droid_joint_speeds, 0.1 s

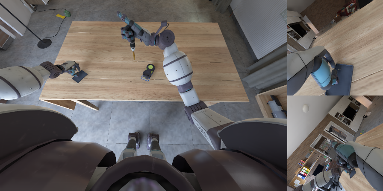R joints 35 13 -27 104 97 -58 33, 554 156 1154, -57 82 3, 82 57 1, 0, tips 86 116 98, 32 46 78, 7 44 72. L joints 28 76 -50 91 39 -22 49, 584 611 776, 7 -1 -100, -99 -12 -7, 0, tips 24 -44 133, 27 -73 135, 9 -54 93. Torso joints 548. Base. Camera 112 3 1501, 36 2 -93, 6 -100 0

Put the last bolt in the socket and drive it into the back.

[0.00, 0.00, 0.00, 0.00, 0.00, 0.00, 0.00, 1.00, 0.000, 0.000, 0.000, 0.000, 0.000, 0.000, 0.000, 0.000, 0.000, -0.04, -0.09, 0.06, 0.02, -0.18, -0.09, 0.14, 1.00, 0.000, 0.000, 0.000, 0.000, 0.000, 0.000, 0.000, 0.000, 0.000, 0.000, 0.000, 0.000, 0.00]
